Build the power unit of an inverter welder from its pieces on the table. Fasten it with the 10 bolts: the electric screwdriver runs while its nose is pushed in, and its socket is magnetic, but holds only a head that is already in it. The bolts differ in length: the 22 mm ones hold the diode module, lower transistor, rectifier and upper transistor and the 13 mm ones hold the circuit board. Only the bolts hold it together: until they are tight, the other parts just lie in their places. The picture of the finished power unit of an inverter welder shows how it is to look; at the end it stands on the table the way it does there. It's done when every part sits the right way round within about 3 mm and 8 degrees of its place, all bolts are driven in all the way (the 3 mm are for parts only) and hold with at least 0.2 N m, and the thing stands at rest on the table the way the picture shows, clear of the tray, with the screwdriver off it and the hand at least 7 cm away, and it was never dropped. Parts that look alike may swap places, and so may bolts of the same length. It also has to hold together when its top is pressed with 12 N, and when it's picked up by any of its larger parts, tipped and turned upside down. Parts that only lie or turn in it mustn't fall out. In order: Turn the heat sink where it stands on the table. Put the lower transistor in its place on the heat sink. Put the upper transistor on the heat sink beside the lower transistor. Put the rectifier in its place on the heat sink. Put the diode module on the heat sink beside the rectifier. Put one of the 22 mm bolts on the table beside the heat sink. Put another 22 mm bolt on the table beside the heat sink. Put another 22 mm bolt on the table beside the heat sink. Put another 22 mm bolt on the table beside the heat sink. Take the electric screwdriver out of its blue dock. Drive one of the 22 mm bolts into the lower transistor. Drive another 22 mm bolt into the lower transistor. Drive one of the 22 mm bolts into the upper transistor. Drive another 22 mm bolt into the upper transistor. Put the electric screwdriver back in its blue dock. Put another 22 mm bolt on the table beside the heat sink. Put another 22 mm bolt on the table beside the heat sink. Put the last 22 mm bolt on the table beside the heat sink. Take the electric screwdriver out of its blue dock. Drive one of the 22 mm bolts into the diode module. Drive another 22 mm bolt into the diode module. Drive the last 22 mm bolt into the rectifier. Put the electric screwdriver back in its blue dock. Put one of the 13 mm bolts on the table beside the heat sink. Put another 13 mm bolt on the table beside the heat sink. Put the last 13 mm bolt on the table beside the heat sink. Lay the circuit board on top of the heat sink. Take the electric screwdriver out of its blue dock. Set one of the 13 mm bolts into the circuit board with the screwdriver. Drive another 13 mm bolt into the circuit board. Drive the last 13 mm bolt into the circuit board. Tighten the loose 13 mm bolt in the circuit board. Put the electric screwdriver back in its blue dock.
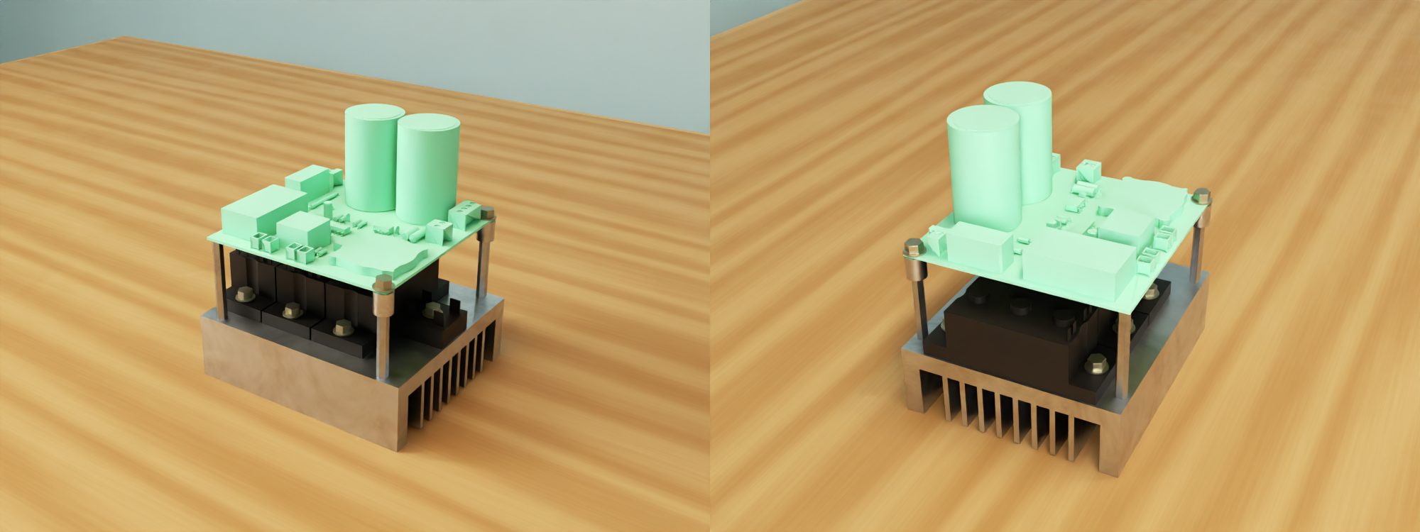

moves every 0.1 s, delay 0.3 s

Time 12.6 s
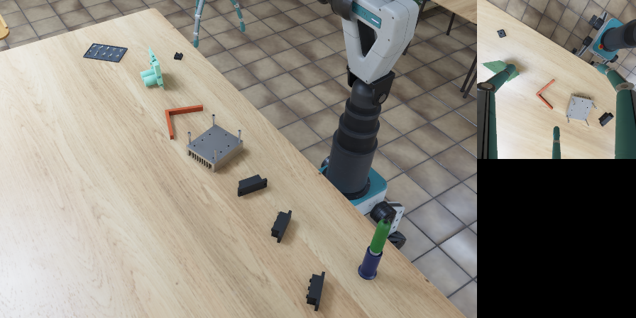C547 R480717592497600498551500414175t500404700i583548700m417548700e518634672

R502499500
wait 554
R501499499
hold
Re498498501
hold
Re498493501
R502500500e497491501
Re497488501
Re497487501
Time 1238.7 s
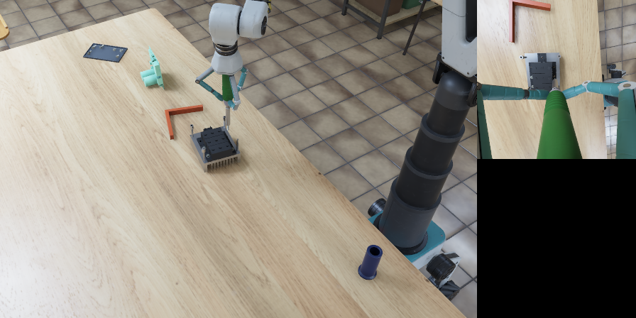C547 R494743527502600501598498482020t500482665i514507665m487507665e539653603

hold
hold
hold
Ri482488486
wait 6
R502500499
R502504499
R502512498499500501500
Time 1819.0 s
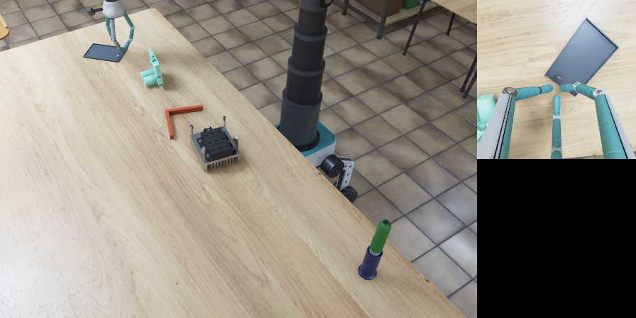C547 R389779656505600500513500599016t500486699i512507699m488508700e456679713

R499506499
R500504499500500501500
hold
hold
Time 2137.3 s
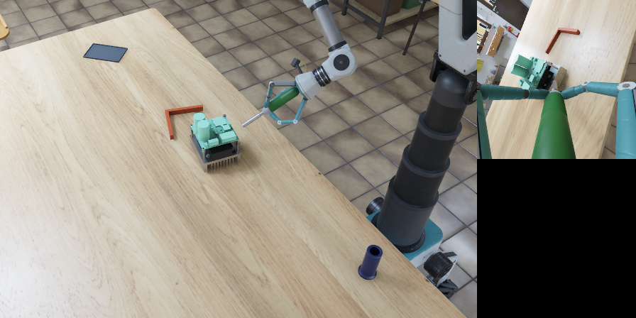C547 R520763543419556482554583514022t500481665i514507665m484508666e553667619

R506515503498498504500
hold
R501502500
hold
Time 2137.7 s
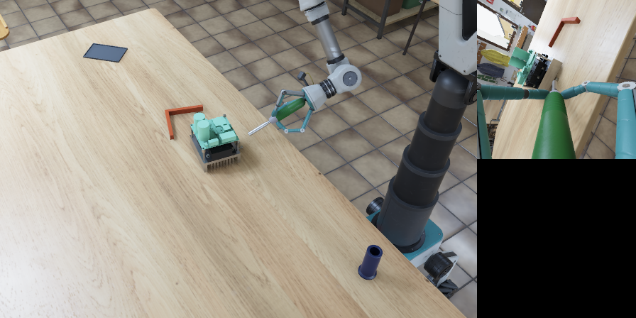C547 R525775546415541467540591509022t500481665i514507665m484508666e556677616

hold
hold
hold
hold
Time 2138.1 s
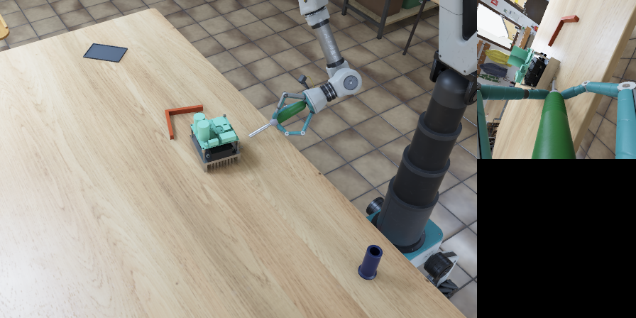C547 R525777547414539466539592509022t500481665i514507665m484508666e556679614

hold
hold
Ri481486485
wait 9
Rm517490489
hold
hold
hold
hold
hold
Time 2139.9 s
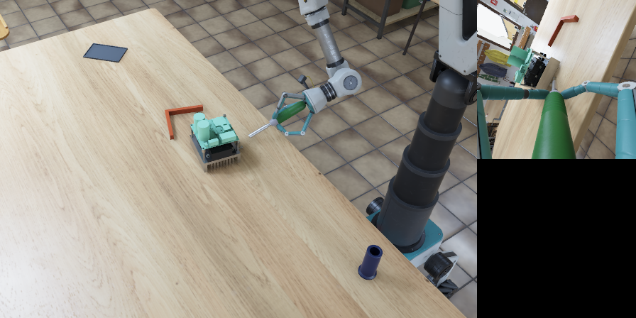C547 R525777547414539467539592509022t500481665i514507665m484508666e556679614

hold
hold
hold
hold
hold
hold
hold
hold
hold
hold
hold
hold
hold
hold
hold
Ri480486484
hold
hold
hold
hold
hold
hold
hold
hold
hold
hold
hold
hold
hold
hold
hold
hold
hold
hold
hold
hold
hold
hold
hold
hold
hold
hold
hold
hold
hold
hold
hold
hold
hold
Rt500517490
hold
hold
hold
Rm517490490
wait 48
Ri480487483
hold
hold
hold
hold
hold
R501499499
R498500498501501500500
R494502496
R490504493501502500500
R488505492501503499500
R489504493
R491502495
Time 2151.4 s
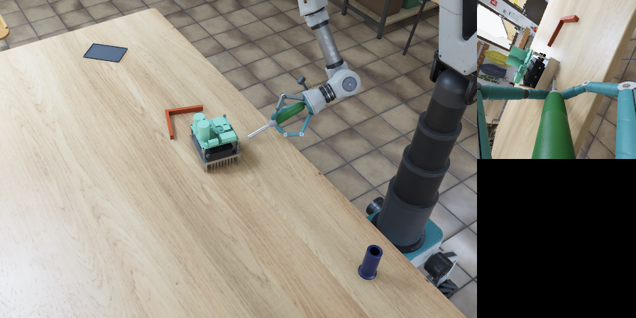C547 R524778546414539468539592509022t500481665i514507665m484508666e556680614

R494501496
R496500498500500500500
hold
hold
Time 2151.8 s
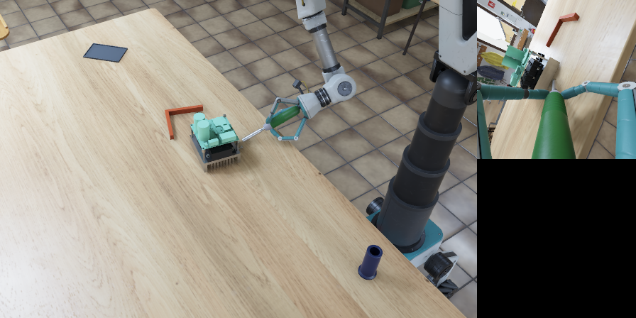C547 R520780544414540470539591509022t500481665i514507665m484508666e555681612

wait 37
Rm518491490
hold
hold
hold
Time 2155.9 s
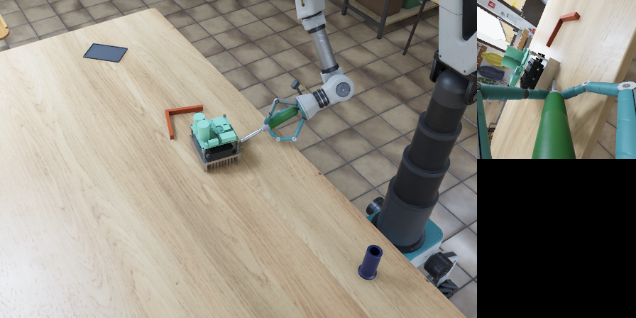C547 R518780544413540470539592509022t500481665i514507665m484508666e555681612

hold
Ri479487483
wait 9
Rm517490490
hold
hold
hold
hold
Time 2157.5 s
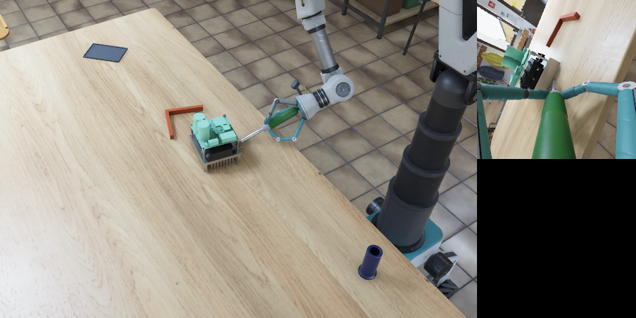C547 R518780544413540470539592509022t500481665i514507665m485508666e555681612

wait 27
Rm518491490
hold
hold
hold
hold
hold
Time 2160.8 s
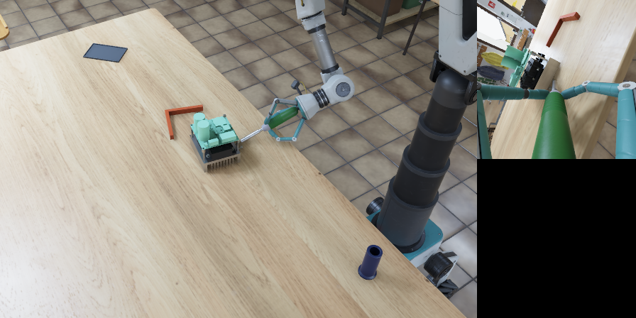C547 R518780544413540470539592509022t500481665i514507665m485508666e555681612

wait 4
R501498499
hold
R500498498
R498498498e497498498
R497498498
R497498498
R497498498
R497498498
R497498498
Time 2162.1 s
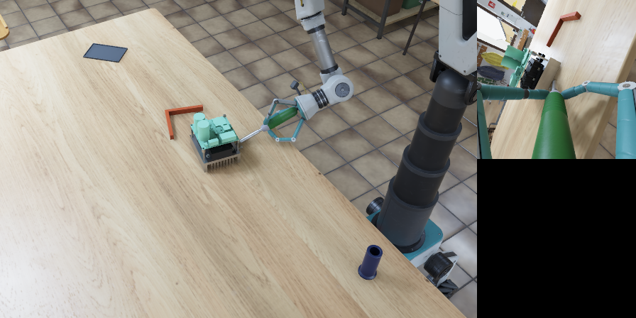C547 R518780543413540470539592509022t500481665i514507665m485508666e554681611

R497498498
R497498498
R497498499
R497498499
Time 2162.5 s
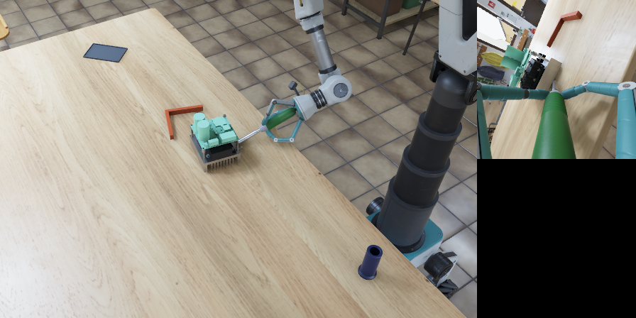C547 R516780543413540470539592509022t500481665i514507665m485508666e554681611

R497499499
R498499498
R499500498
R499500498
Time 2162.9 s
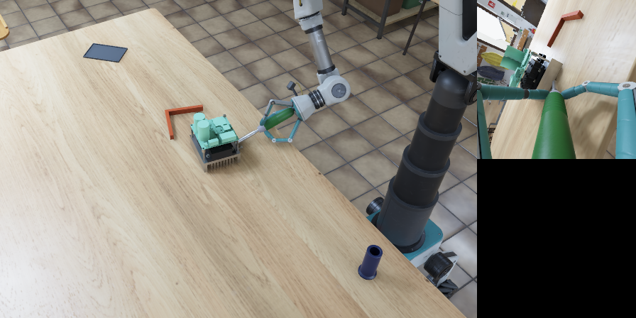C547 R515780542413540470539592509022t500481665i514507665m485508666e554681611

hold
hold
R499499499
hold
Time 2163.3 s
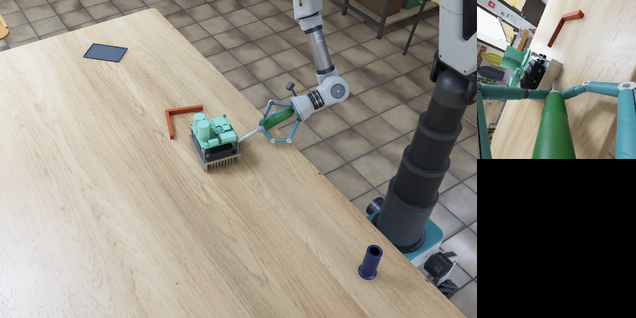C547 R514780542413540470539592509022t500481665i514507665m485508666e553681610

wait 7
R498500498
R497500498
R496501498
hold
hold
R498500498
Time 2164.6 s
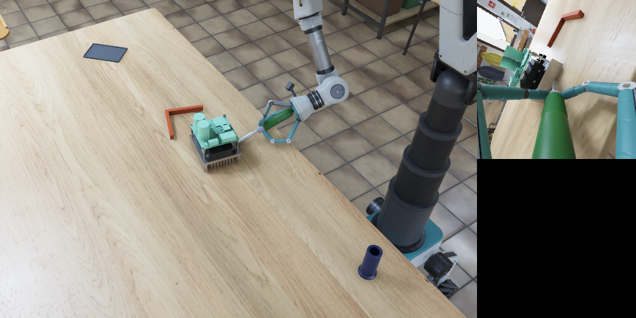C547 R514781542413540470539592509022t500482665i514507665m485508665e553681610

hold
R498500499
hold
R498499499
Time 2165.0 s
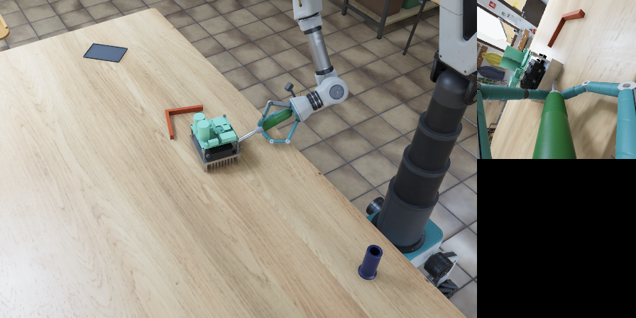C547 R513781542413539470539592508022t500481665i514507665m485508666e553681610

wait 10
R499499499
R500498499
R502496500
R506494502
R511492504m517490490
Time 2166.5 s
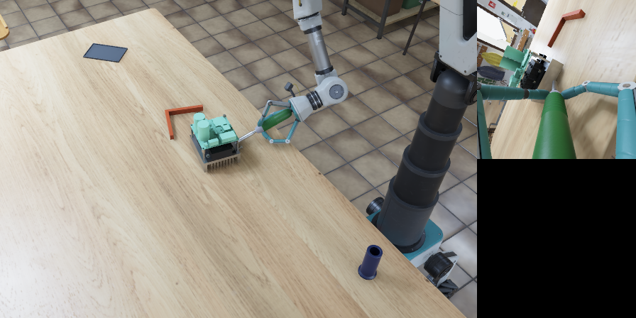C547 R513781542413540470539592509022t500482665i514507665m485508665e553681610

R517491506i478488483
R523491510500498500500
R526493512500496500500
R525495513500495500500i479487483
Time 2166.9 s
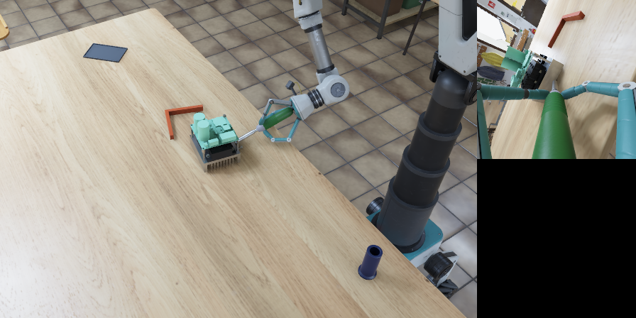C547 R515779543413540470539592509022t500482665i514507665m485508666e554680611

R522497511500496500500
R514498507
R508498504500499500500
R503498501
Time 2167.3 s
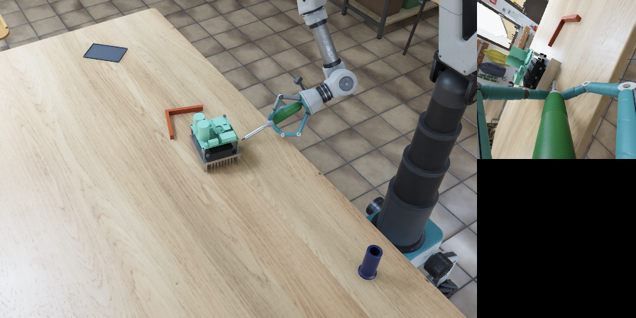C547 R523777546415540466539592510022t500482665i514508665m484508666e556679614

hold
hold
Rm518491490
hold
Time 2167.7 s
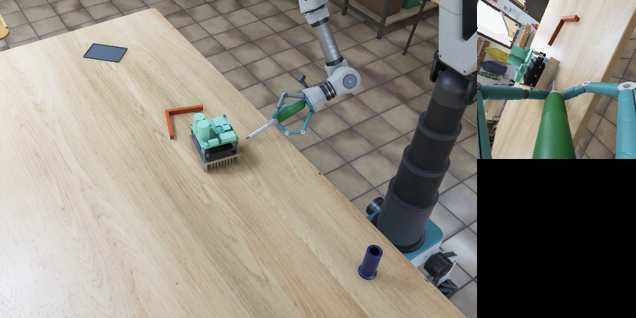C547 R525777547415540465539592511022t500482665i514508665m484508666e556678616

hold
hold
hold
hold
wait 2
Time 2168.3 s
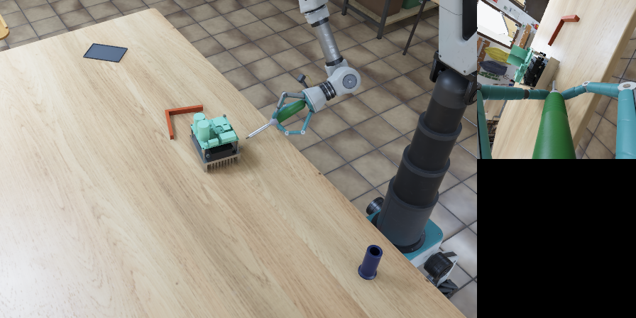C547 R525777547415540465539592511022t500482665i514508665m484508666e557678616

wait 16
Ri479486483
hold
hold
Rm518491490
hold
hold
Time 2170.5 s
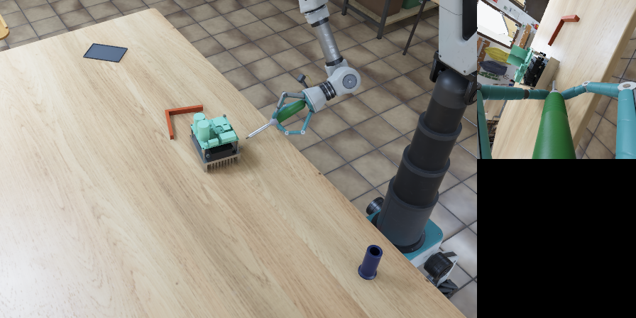C547 R525777547415540465539592511022t500482665i514507665m484508666e556678616

hold
hold
hold
hold
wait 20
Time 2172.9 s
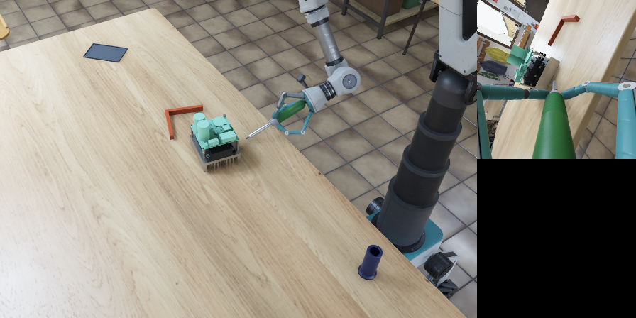C547 R525777547415540465539592511022t500482665i514507665m485508666e556678616

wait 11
Rm519491490
hold
hold
hold
Ri479487484
